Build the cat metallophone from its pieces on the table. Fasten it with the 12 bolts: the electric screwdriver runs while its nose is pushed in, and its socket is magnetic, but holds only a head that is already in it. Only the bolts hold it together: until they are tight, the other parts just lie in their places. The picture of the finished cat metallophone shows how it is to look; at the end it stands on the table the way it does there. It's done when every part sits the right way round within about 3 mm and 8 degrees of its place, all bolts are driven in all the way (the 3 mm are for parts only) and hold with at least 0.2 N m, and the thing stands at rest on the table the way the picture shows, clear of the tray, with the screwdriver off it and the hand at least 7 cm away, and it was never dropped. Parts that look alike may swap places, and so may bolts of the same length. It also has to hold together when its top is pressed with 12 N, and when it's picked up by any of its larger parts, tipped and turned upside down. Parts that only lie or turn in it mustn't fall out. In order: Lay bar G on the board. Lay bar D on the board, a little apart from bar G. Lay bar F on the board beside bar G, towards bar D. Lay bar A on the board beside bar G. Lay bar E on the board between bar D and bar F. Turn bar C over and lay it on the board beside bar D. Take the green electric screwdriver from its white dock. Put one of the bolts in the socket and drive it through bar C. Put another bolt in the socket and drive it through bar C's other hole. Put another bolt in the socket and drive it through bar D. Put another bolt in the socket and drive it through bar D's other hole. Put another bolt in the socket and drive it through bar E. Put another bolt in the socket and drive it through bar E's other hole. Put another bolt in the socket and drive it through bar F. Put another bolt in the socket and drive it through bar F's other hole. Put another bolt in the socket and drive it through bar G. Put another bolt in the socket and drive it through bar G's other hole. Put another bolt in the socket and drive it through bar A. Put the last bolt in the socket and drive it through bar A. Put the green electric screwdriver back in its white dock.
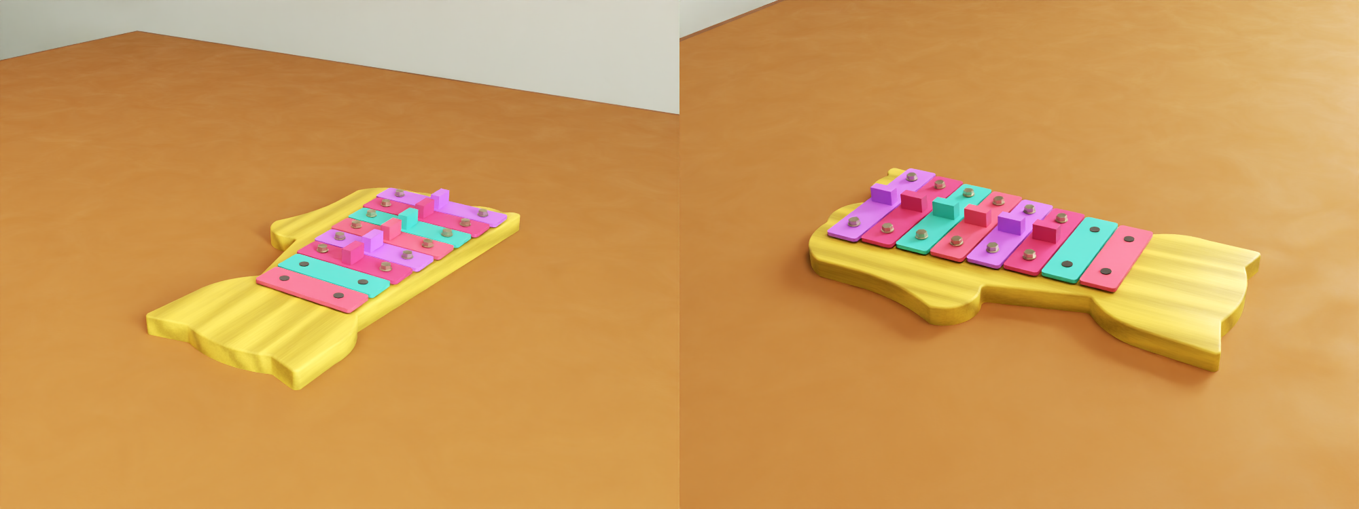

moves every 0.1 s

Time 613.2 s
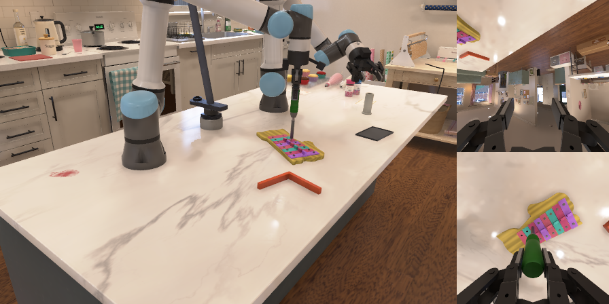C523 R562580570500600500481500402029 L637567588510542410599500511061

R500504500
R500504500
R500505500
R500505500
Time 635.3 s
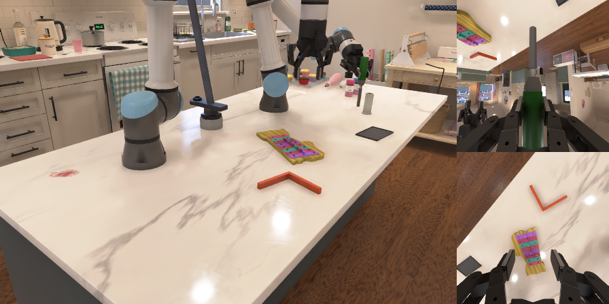C523 R561552516501600500401501489058 L631565595507541409600500508029

R463511469 L524495544502500501500
R463509468 L525494545502501501500
R463508468 L525494545
R462508468 L524493545502501500500
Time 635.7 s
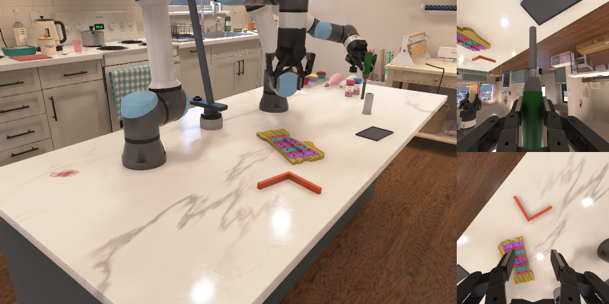C523 R542557500501600500401501489058 L643562618507541409600500508029

R462509468 L523494544501502500500
R462510467 L524493544
R462511467 L524492544
R462512468500500500500 L524491544501502501500
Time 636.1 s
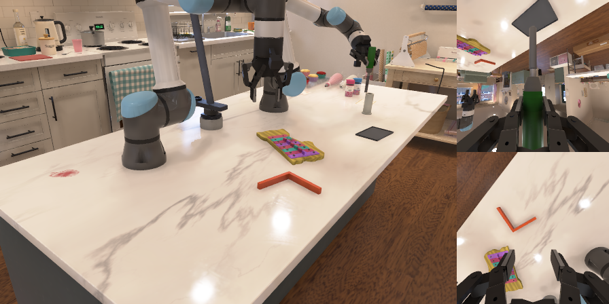C523 R525562485501600500401501489058 L653559637506542410600500507029

R464510471 L524492544
R468508474 L524493545500502500500
R476506480 L525493545
R484504486 L526494545500502501500
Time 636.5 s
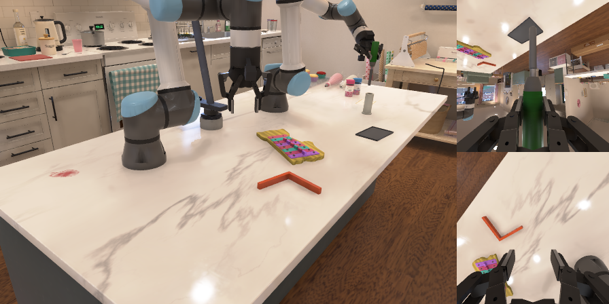C523 R511566474501600501401501489058 L663556657505543410600499505029

R492501493 L525496545
L524498543
L517509531499501500500
L508522517
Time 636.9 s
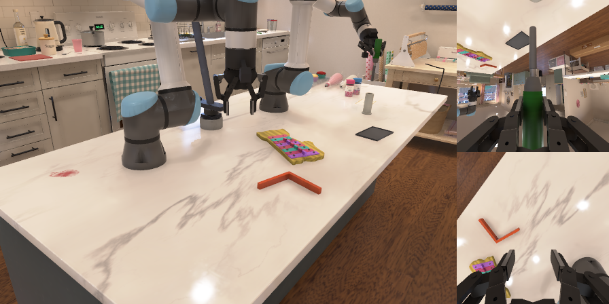C523 R509566473501600500401501489058 L673556674503543410600500503029

L503523507
L501515501
L500506499
L500501500501500500500
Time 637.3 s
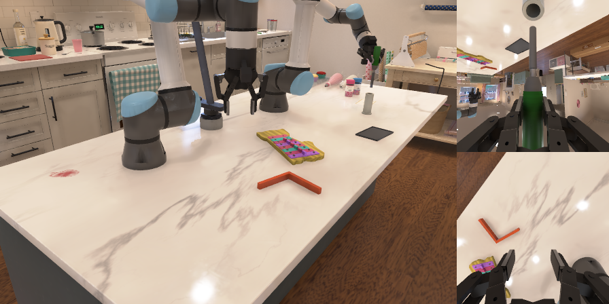C523 R509566473500600500401501489058 L674564676503542409600500503029

hold
hold
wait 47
L500500500
L500503500
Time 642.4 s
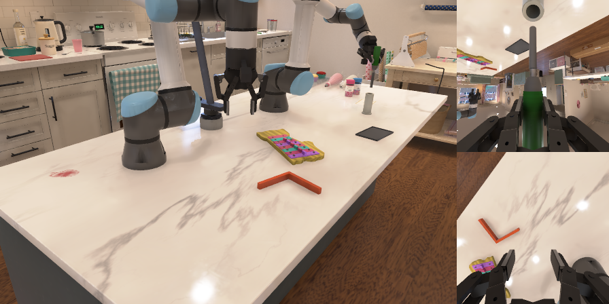C523 R509566473500600500401500489058 L674564676503543410600500503029

L500507501
L500509501
L500510501
L501511500
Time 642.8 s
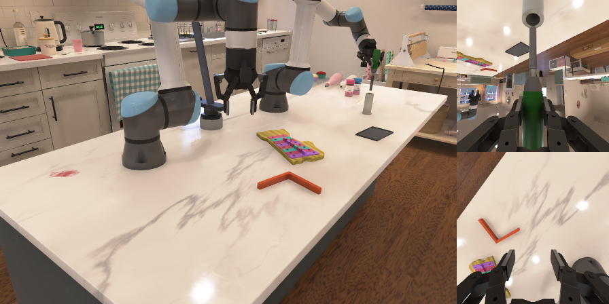C523 R509566473500600500401500489058 L674568676502543410600500503029

L501513500
L500518500
L500525501
L500529501
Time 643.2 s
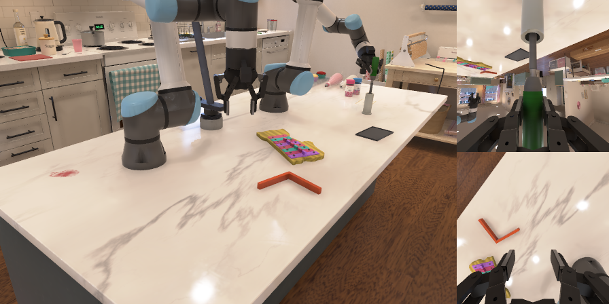C523 R509566473500600500401501489058 L674576676502542409600500503029

L499529501
L499530501
L500529501
L500525501
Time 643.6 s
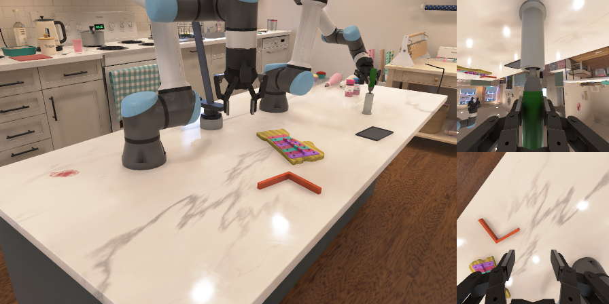C523 R509566473501600500401501489058 L674589677502542409600501503029

L500517500
L500511500
L500507499
hold
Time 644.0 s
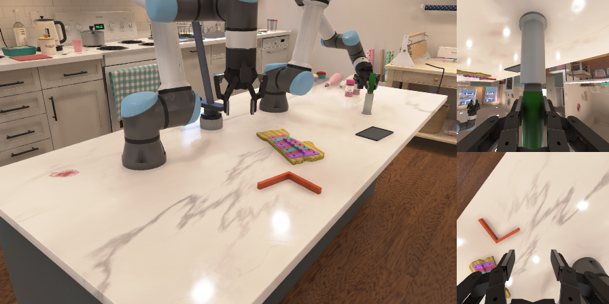C523 R509566473500600500401501489058 L674595676502542409600500503029

L500501501500500500530
hold
hold
hold
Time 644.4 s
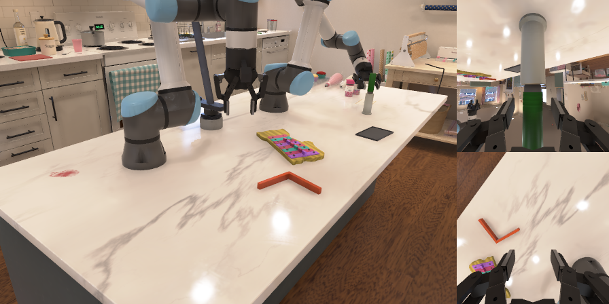C523 R509566473500600500401500489058 L674595677502542409600500503059

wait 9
L500500501
L500497506
L500494512
L500490521
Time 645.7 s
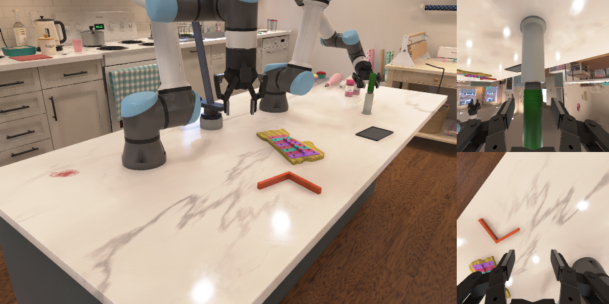C523 R509566473500600500401500489058 L674594679502542409600501503059

L500487528
L499486530
L499486528
L500489522
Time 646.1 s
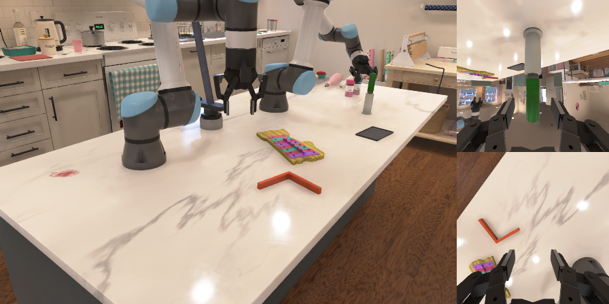C523 R509566473501600500401501489058 L673588692503543410600500503059

L500493515
L500497507
hold
hold
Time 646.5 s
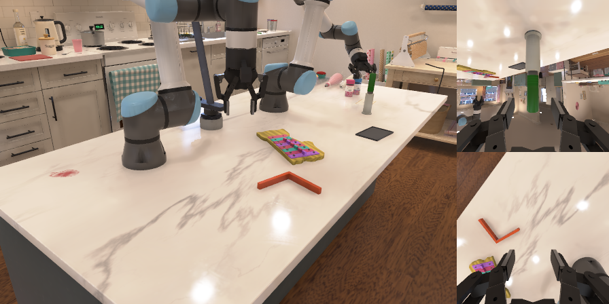C523 R509566473500600500401501489058 L673586696503542409600501503059

hold
L500500500
hold
hold
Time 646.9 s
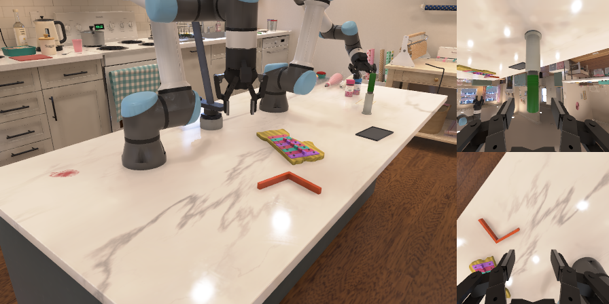C523 R509566473500600500401500489058 L673586696502542409600501503059

hold
hold
hold
hold
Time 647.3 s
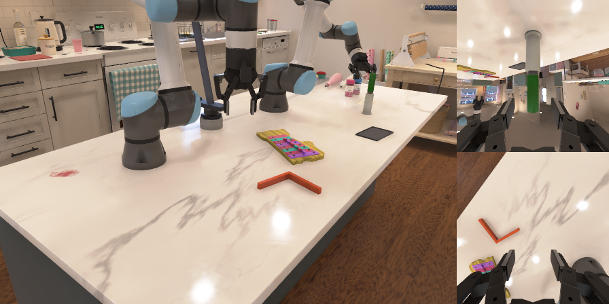C523 R509566473500600500401500489058 L673586696502542409600501503059

done
